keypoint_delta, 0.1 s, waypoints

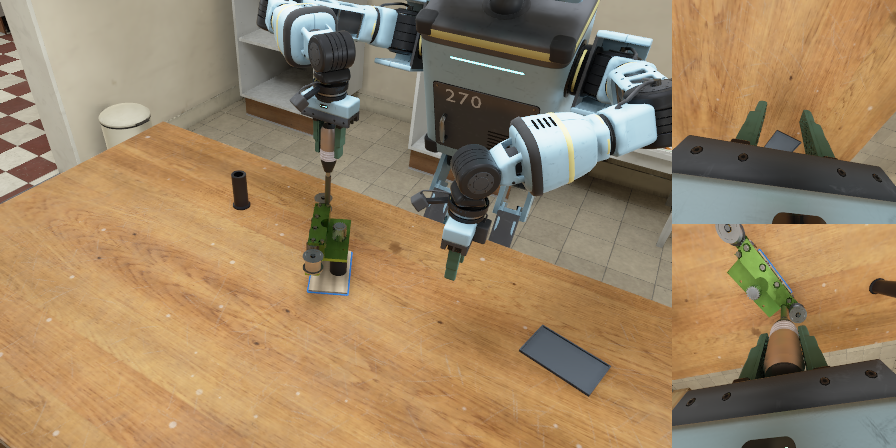R -1 571 994, -1 100 0, -85 -1 52, 37. L 242 678 756, 0 100 1, 44 -1 90, 44. Base. Camera 861, 2 61 79, 100 -3 0

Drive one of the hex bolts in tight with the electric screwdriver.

R500517499491501505508501495 L500500500 B500500500
